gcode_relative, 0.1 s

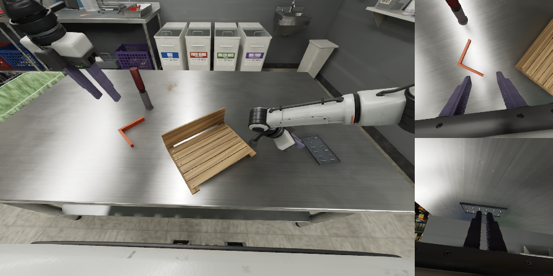R 490 -355 60, 11 -80 -59, 99 13 0, 11. L 514 329 255, 20 -4 -98, -17 -98 1, 56. Base. Head 2 51. Camera 146 2 506, 63 2 -78, 3 -100 0

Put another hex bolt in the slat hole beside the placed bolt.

T1 G91 G1 X0.7 Y-18.9 Z-5.0 A-2.8 B-0.3 C-0.2 S10.9
